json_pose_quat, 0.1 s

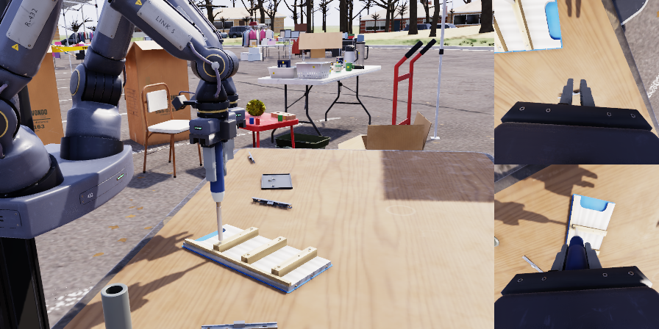R 458 -47 948, 0 0 -100, 27 96 0, 30. L 422 171 932, -1 0 -100, -76 64 0, 12. Base. Camera 738 -965 1231, -22 94 -27, 98 22 -4
{"right": {"position": [0.458, -0.047, 0.948], "rotation": [0.001, -0.136, -0.991, -0.002], "gripper": 0.030}, "left": {"position": [0.422, 0.171, 0.932], "rotation": [0.003, 0.422, -0.907, 0.000], "gripper": 0.012}, "base": [0.000, 0.000, 0.000]}

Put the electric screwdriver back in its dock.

{"right": {"position": [0.457, -0.047, 0.949], "gripper": 0.000}}
